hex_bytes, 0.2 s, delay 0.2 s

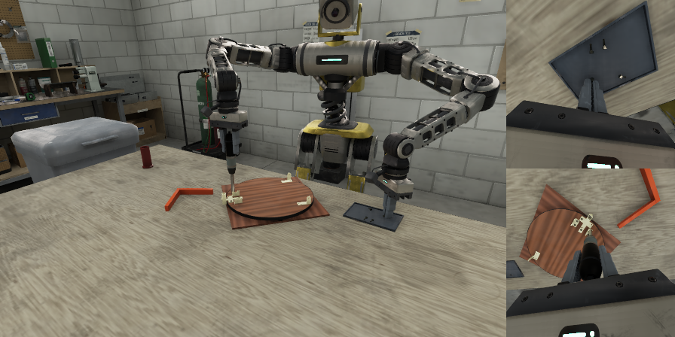R -83 296 915, 0 100 -1, -87 0 49, 31. L 380 466 774, -1 100 1, -18 -1 98, 2. Base. Camera 481, -1 37 93, 100 4 0

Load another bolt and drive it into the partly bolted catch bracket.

809804810800800800CFC800800800800800800FFF800800800
